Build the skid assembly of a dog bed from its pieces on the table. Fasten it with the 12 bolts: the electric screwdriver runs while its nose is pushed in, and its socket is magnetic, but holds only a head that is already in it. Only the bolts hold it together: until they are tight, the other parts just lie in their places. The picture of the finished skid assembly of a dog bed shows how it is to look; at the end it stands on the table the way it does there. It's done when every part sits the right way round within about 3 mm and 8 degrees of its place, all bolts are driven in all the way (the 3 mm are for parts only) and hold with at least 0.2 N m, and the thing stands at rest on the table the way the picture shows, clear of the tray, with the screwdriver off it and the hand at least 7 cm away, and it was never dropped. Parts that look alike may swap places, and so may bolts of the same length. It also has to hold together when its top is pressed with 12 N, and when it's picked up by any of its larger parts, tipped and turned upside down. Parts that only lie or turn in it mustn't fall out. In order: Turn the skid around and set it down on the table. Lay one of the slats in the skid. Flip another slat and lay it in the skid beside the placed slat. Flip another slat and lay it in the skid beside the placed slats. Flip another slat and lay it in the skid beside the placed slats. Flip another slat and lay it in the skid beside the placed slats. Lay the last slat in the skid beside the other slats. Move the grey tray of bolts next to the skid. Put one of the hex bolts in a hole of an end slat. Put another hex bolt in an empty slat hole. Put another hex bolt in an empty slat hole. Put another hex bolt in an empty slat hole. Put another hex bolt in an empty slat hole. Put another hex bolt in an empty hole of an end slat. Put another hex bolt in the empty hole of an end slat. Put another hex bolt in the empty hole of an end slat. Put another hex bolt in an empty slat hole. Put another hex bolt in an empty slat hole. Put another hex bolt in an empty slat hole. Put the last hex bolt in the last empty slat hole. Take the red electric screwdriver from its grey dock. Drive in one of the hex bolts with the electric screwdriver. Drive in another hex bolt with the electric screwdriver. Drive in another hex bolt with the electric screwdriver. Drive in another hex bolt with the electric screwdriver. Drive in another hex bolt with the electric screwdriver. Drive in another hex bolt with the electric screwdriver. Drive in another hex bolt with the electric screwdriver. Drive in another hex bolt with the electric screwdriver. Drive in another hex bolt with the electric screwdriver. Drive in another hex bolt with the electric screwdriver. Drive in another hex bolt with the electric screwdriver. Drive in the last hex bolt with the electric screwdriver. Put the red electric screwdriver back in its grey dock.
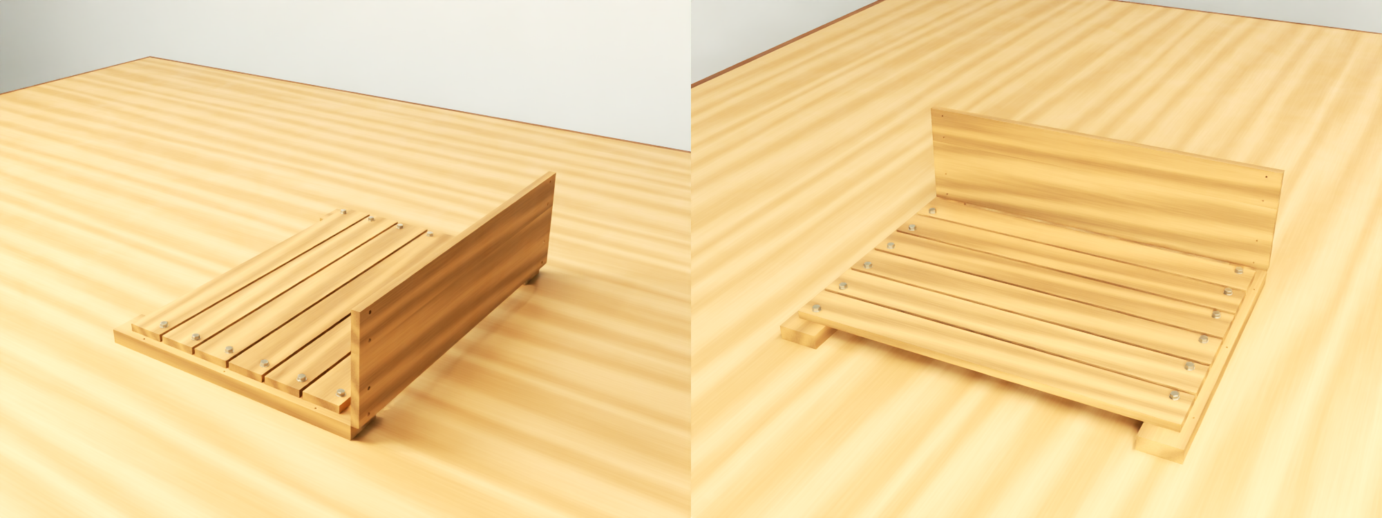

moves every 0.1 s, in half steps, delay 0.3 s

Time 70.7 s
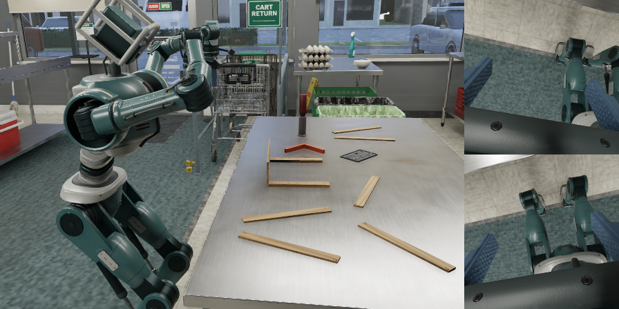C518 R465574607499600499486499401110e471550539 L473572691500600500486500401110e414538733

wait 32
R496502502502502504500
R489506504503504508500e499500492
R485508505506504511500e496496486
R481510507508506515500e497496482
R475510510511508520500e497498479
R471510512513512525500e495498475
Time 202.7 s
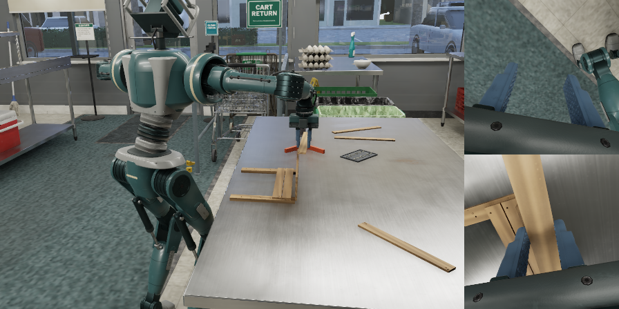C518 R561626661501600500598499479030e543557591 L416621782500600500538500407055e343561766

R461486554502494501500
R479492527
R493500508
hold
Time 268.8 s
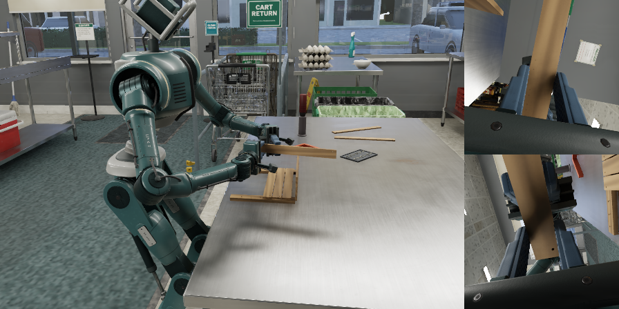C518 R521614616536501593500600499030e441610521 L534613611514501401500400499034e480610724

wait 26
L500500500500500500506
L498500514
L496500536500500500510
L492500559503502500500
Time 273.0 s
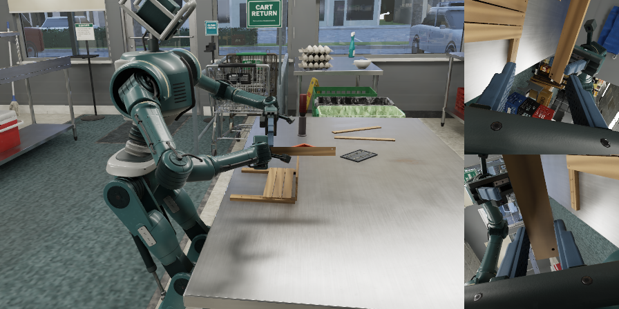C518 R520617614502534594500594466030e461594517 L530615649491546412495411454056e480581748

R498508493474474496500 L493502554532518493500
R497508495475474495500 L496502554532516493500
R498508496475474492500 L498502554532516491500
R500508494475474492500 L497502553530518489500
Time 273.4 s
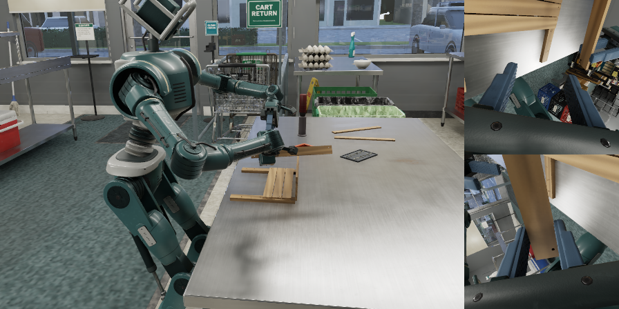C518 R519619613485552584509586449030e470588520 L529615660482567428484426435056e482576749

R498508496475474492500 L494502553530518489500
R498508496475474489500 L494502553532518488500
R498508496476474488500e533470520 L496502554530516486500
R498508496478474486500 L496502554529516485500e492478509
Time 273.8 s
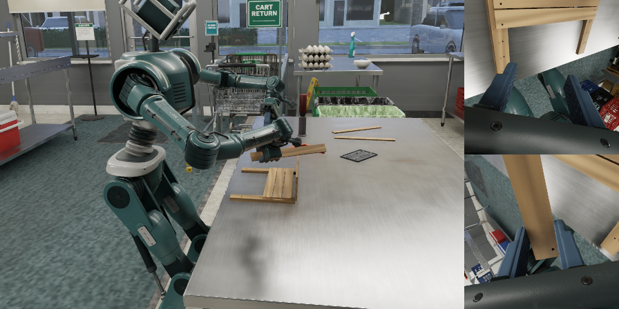C518 R519621612472567569525574437030e479583525 L528616672480583448470445422056e482572750

R498506496478474486500 L497502553529518485500
R497508495479474485500 L495502551529518485500
R497510495479476485500 L493504552528516482500
R497508495482476484500 L495500551527516481500
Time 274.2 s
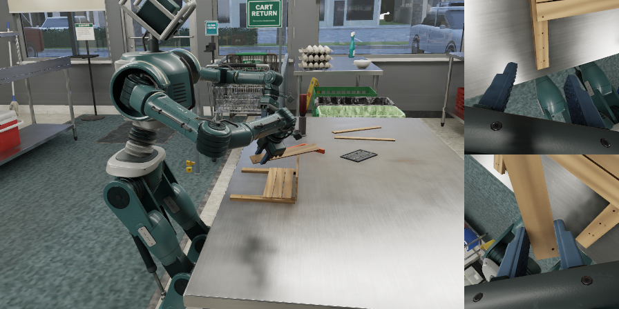C518 R519623611468581549545559432030e485577530 L527616684485595471454468417056e481567752

R498506496483474483500 L497500553527516481500
R500508494482474482500 L496500539520512486500
R498508493483474480500 L498500517
R497508495486474480500 L500500503
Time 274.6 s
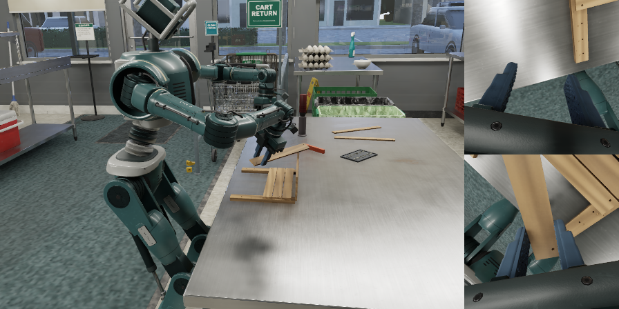C518 R518625610470591530563542435030e489573534 L526617696496600493441492420056e476564755

R498508496486474480500
R498508496486474477500
R498510496487474478500
R497514495488474477500
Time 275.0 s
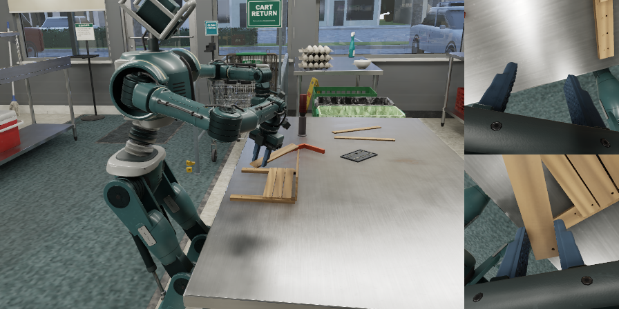C518 R518627609481597513581523446030e491570536 L526617700501600500438500422056e475564755

R497520495491474477500
R498530496491476477500
R500542497491476477500
R498552499494478479500
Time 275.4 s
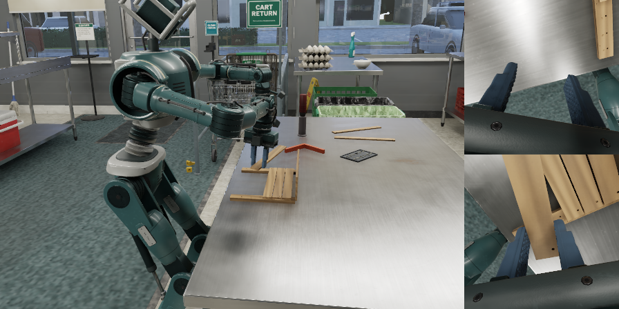C518 R517630608497600500593503462030e492569537 L526617700501600500438500422056e475564755

R497560500496482483500
R498562499498486487500
R500558500499490489500e496522502
R500538500499494492500
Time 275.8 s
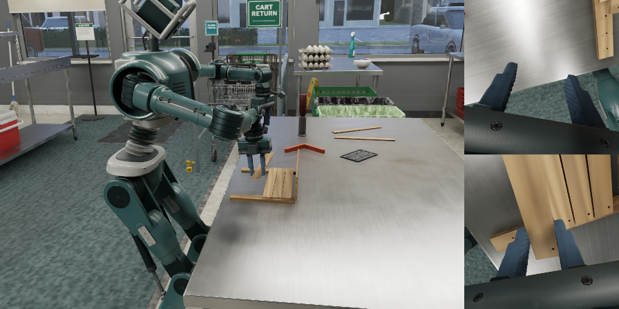C518 R517640607514599496597485479030e491573538 L526617700501600500438500422056e475564755

R500514500
hold
hold
hold
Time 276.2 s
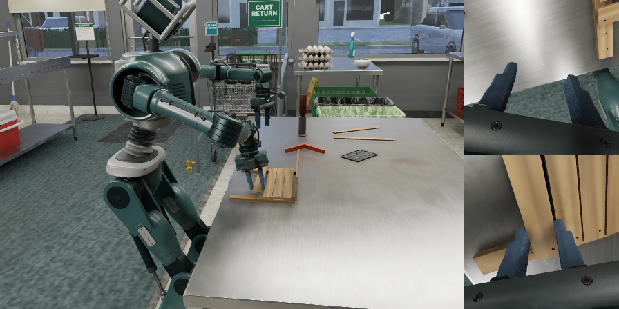C518 R516650607521598495597478486030e491577538 L526617700501600500438500422056e475564755

hold
hold
hold
R500500500
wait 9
R500504494
R500512487503500500500
R500514484503502500500
hold
hold
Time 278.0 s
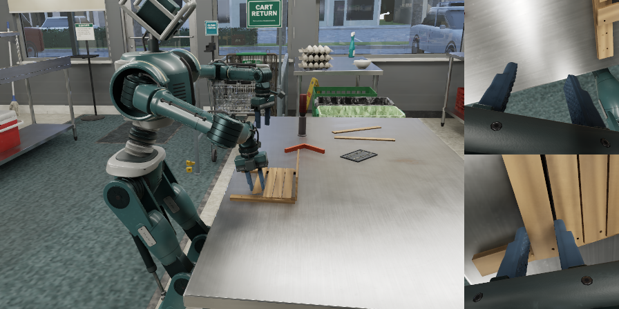C518 R516651606521598496597478486030e490577537 L526617700501600500438500422056e475564755

hold
hold
hold
hold
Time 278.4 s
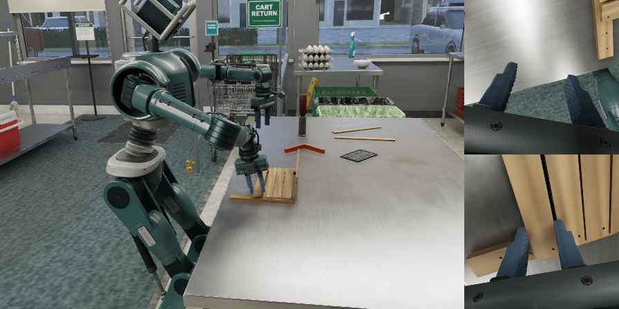C518 R516652605521598497596478485030e489577536 L526617700501600500438500422056e475564755

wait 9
R500502500
R500504500
R500504500
R500502500499500502515
R500502500497500500508
hold
R500500500500500500500
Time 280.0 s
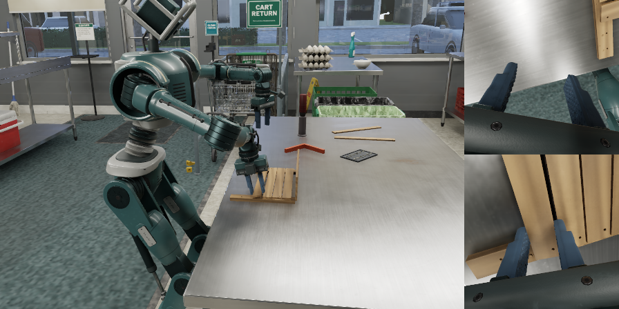C518 R516653605521598497596479485035e489578536 L526617700501600500438500422056e475564755

R500496503500500500497
R501488517
R501484538500500500492
R504490566
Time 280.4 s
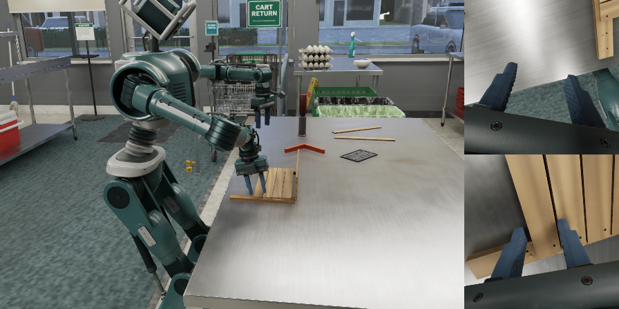C518 R516653605521598496596478485035e489578537 L526617700501600500438500422056e475564755

R504498588500500500492
R500500595
R499500587500500500497e519506579
R503504561
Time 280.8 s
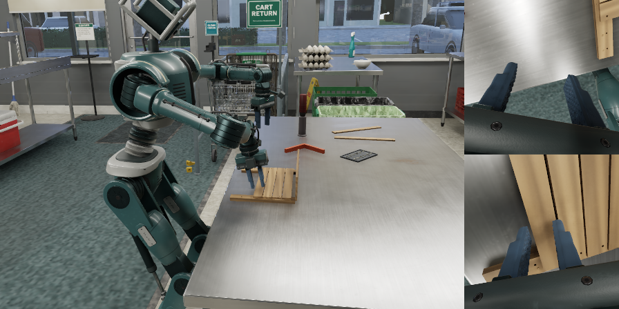C518 R517651619521598496596478485019e494580548 L526617700501600500438500422056e475564755

R504508535
R503508515
R503506503
R504504498
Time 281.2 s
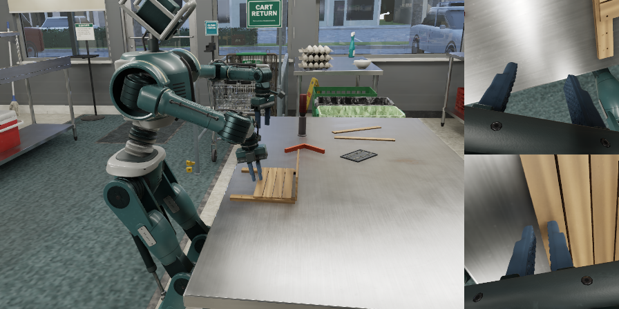C518 R518651633521598496596479485016e497581562 L526617700501600500438500422056e475564755

R504502498
R506502500
R504500498
R503498497
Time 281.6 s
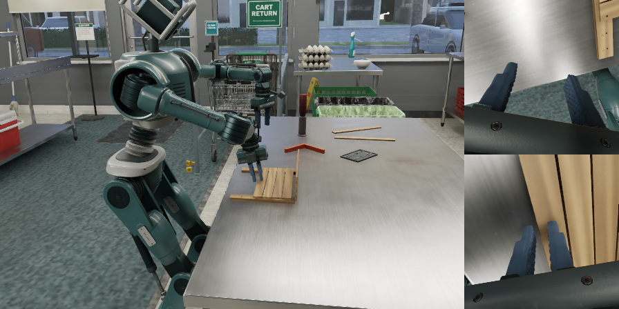C518 R518652633521598496596478485016e497582563 L526617700501600500438500422056e475564755

R505498497
R504500501
R503500505
R503500500
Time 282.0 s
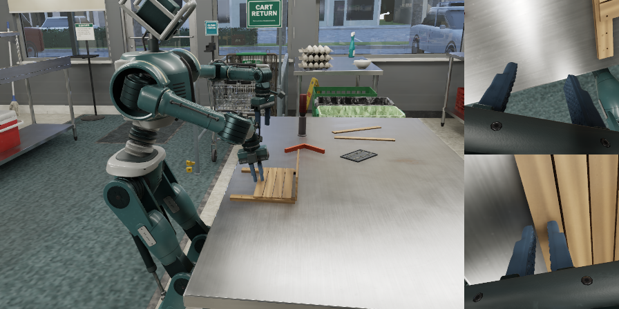C518 R519652633521598496596478485016e497581562 L526617700501600500438500422056e475564755

hold
R504500498
R505500504
R504498501
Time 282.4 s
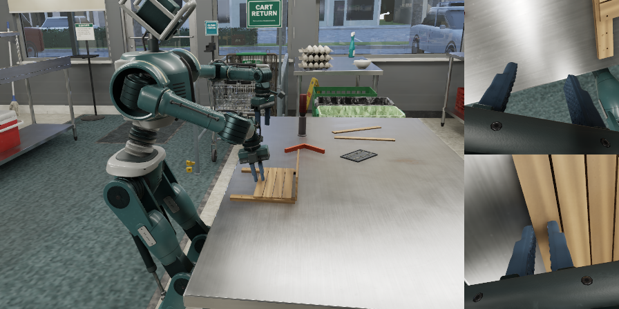C518 R520652633521598496596479485016e497581562 L526617700501600500438500422056e475564755

R503500497
R500502497
R497502497
R497502500
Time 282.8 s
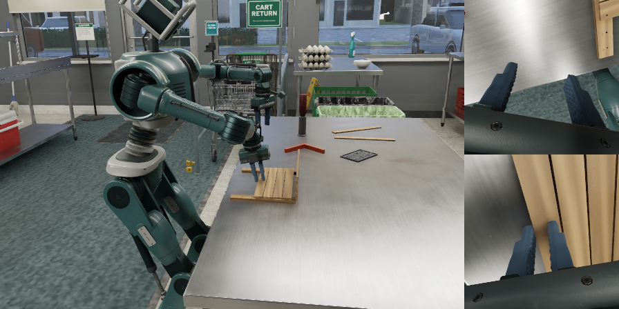C518 R520652633521598496596479485016e497581563 L526617700501600500438500422056e475564755

hold
hold
R500500500
hold
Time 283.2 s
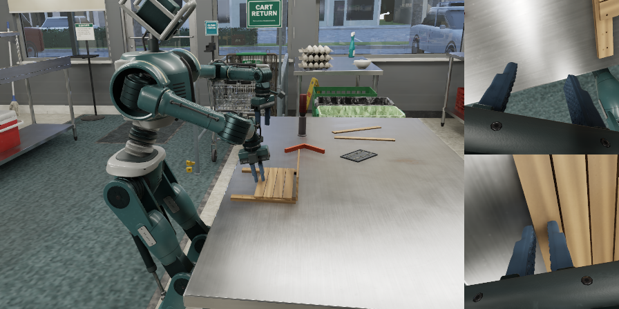C518 R520652633521598496596478485016e497582562 L526617700501600500438500422056e475564755

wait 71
R497490500500502500500
R493472499502504501500
R492458491500514503505
R494454474500526506500
R492460448503530505506
R486472422503528505500e487484426
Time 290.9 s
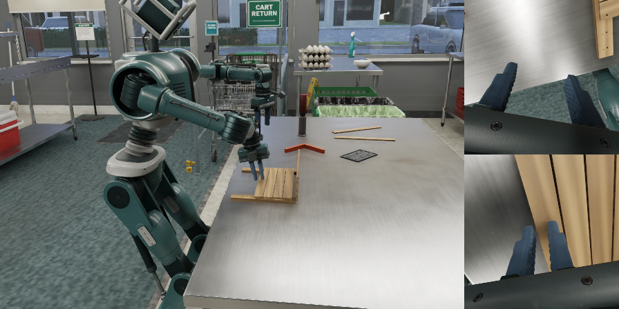C518 R519648632520598496596479482016e497580561 L526617700501600500438500422056e475564755

R483478406500528506504
R484476399500528506500
R484476399503526505505
R484478399503526505500
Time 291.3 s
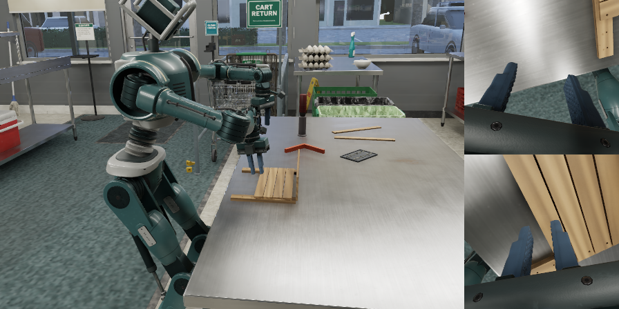C518 R516640619515599494591483461026e494576546 L526617700501600500438500422056e475564755

R483480403503526505504
R483480406502526504500e446476425
R483478406502526504504
R486478403503526505500
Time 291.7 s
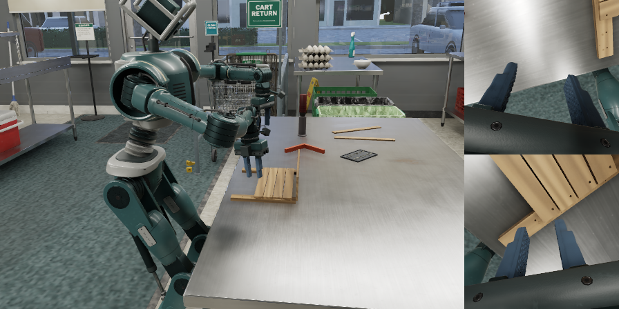C518 R513635597510599493581488443035e484573526 L526617700501600499438500422056e475564755

R484480402503526505505
R484482402502526504500
R483482403503526503504
R482480405505526504500
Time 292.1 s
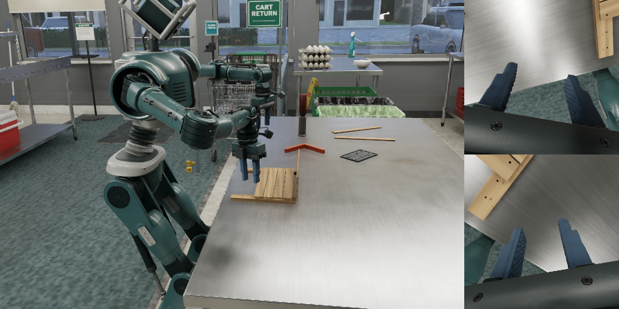C518 R509630575506600494568492427044e468568510 L526617700501600499438500422056e475564755

R482478405505524504505
R482478405503524503500
R483482412503524503500
R487484423503520503500
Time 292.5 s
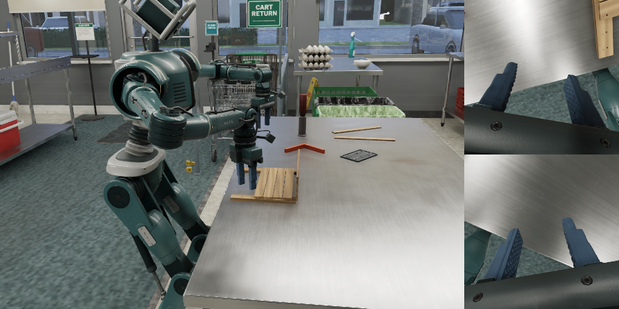C518 R505626554502600497553496415053e450563500 L526617700501600499438500422056e475564755

R492488448502514501500
R497496479
R500500497500502500505
hold
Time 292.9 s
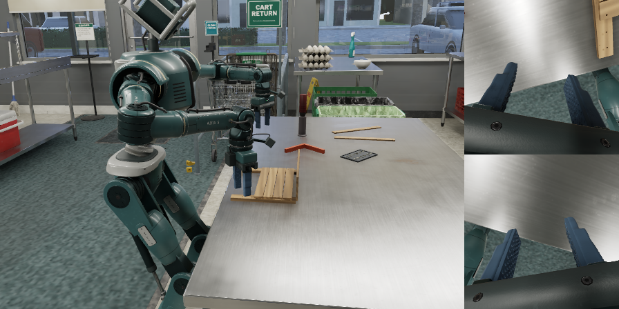C518 R502622536501600499538499407053e437559496 L526617700501600500438500422056e475564755

hold
hold
hold
hold
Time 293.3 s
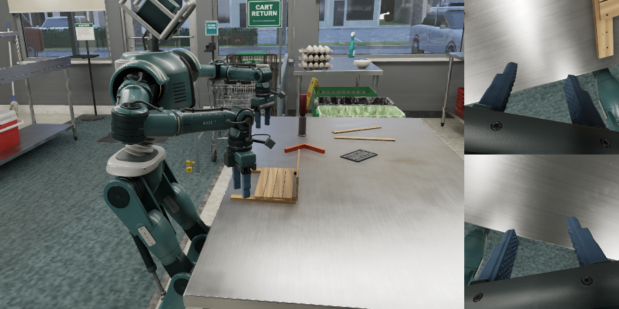C518 R501622534501600500536499407058e436559496 L526617700501600500438500422056e475564755

hold
R500500500500500500503
hold
R500500500500500500496
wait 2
B500503505
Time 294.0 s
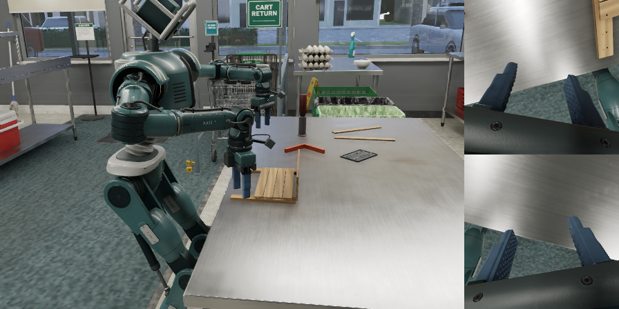C518 R501622534501600500536499407058e436559496 L526617700501600500438500422056e475564755

B501509516
B502516528
B503523539
B504528547
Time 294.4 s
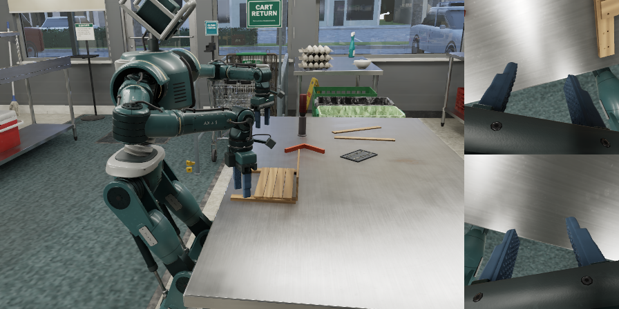C518 R504622537501600500538500408056e439559498 L524617703501600500440500420056e473564758

B504531553
R500500500 B503532555
B503532554
B503529550
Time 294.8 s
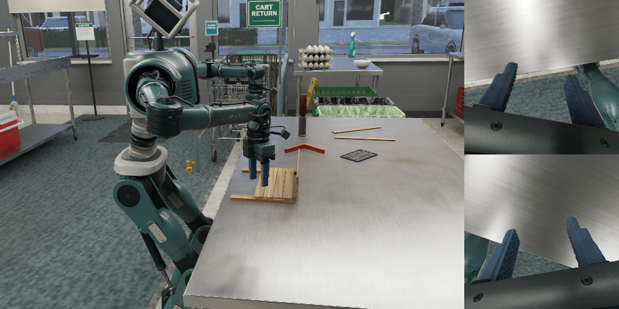C518 R519622562501600500551499414056e461559513 L517617729501600500451500413056e458564776

B503525543
B502519534
B502512522
B501505510
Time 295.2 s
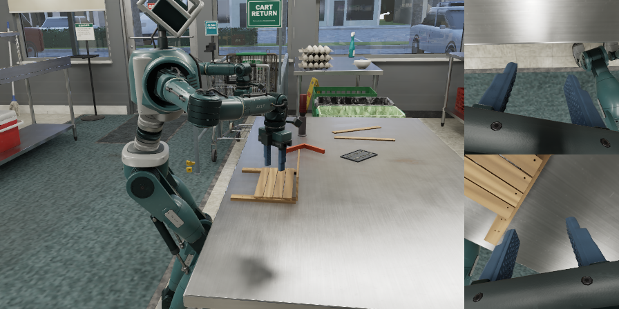C518 R531622590501600500563499423056e482559534 L503617755501600500465500406056e438564792

B502504509
B505510520
B510518535
B514525548
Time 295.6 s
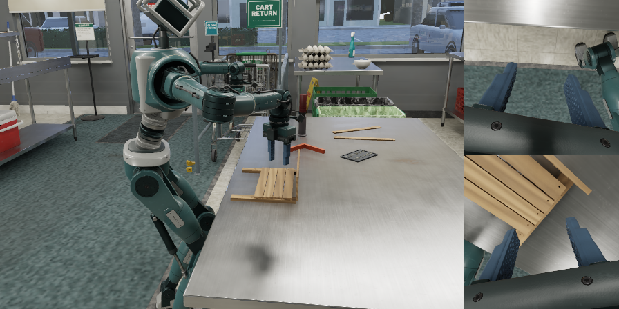C518 R535622599501600500567499426056e488559541 L498617762501600500470500405056e431564797

B516530557
B516532561
B515531560
B514529555
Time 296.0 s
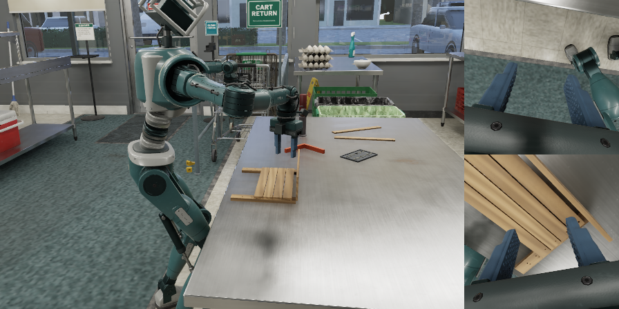C518 R545622626501600500577500436056e506559561 L487617783501600500484500401056e415564807

B512524547
B509517534
B505509519
B503504509
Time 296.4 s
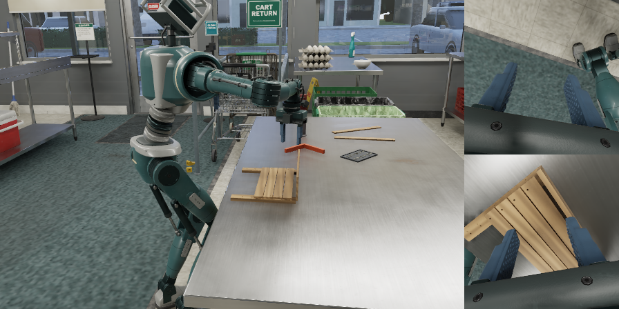C518 R552622661501600500587499450056e525559591 L468617806501600500501500400056e394564817

B506505514
B513512530
B520519547
B525524558
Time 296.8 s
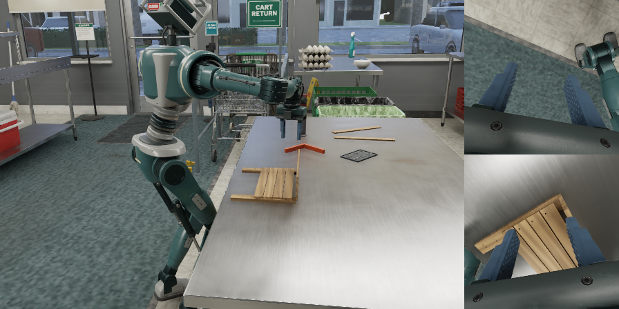C518 R554622671501600500589499454056e530559600 L462617811501600500506500400056e387564820

B528526564
B528526564
B525525560
B521521550
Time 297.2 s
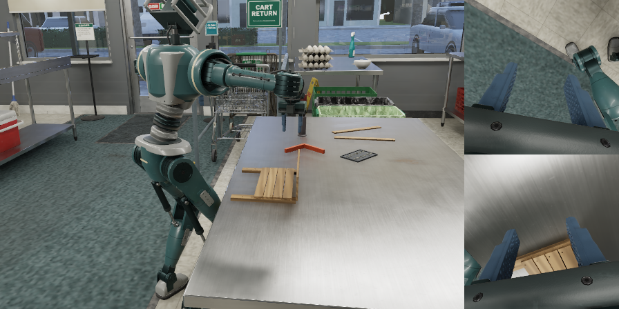C518 R558622706501600500595499470056e547559632 L445617829501600500522500403056e369564825

B515514536
B508507519
B504503510
B508503516
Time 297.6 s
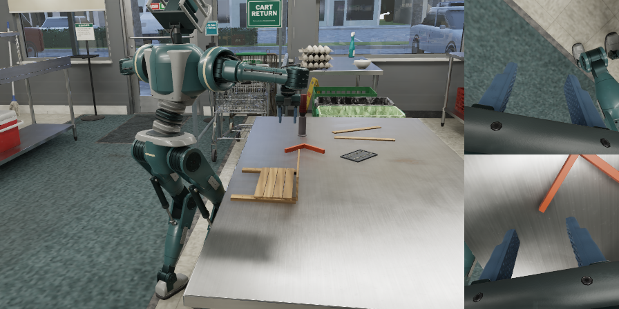C518 R557622740501600500599499485056e557559664 L425617843501600500537500407056e352564827

B517506532
B527511548
B533514559
B535515565
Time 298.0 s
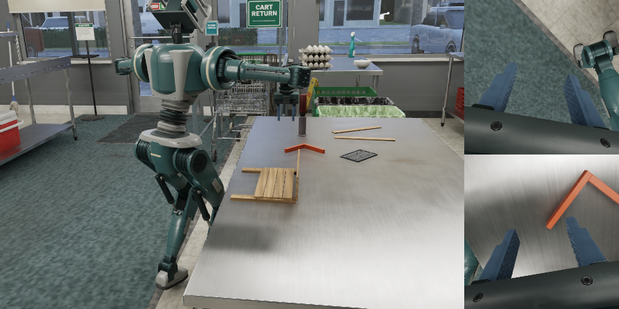C518 R556622751501600501600499491056e561559676 L419617846501600501543500410056e347564826

B534515564
B531514558
B526511548
B518507534
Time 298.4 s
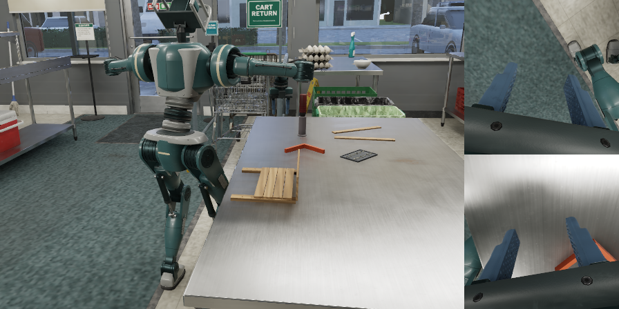C518 R551622790501600500599499510056e571559717 L398617858501600500559500419056e331564824

B508503516
hold
hold
hold
